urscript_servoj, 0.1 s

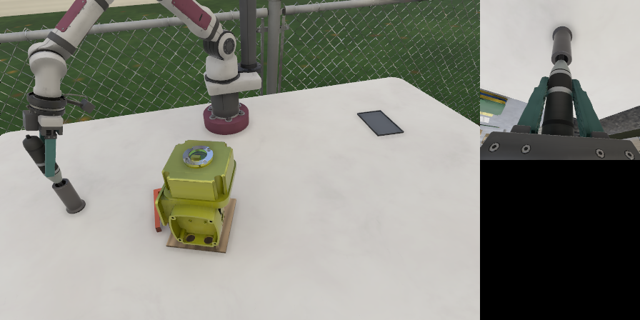R joints 57 39 85 -11 35 -5, 302 -480 150, 22 -37 -90, 87 49 1, 36. Camera 866 -125 561, -74 15 -65, 22 97 -4
servoj([1.0009, 0.6861, 1.4860, -0.1966, 0.6106, -0.0803])
rq_move(142)

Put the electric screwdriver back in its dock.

servoj([1.0003, 0.7056, 1.4979, -0.1840, 0.5745, -0.0736])
rq_move(254)
